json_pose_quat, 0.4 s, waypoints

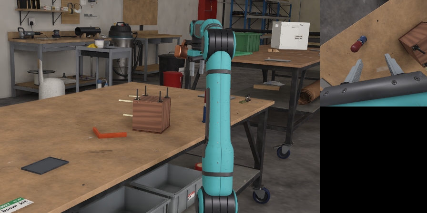R 467 -597 274, 4 -9 -99, 26 96 -8, 60. Base. Camera -501 1337 555, 51 -83 -21, -85 -53 3
{"arm": {"position": [0.467, -0.597, 0.274], "rotation": [0.025, 0.128, 0.990, -0.043], "gripper": 0.060}, "base": [0.000, 0.000, 0.000]}

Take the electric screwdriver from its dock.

{"arm": {"position": [0.433, -0.675, 0.238], "rotation": [0.001, 0.392, 0.920, -0.003]}}
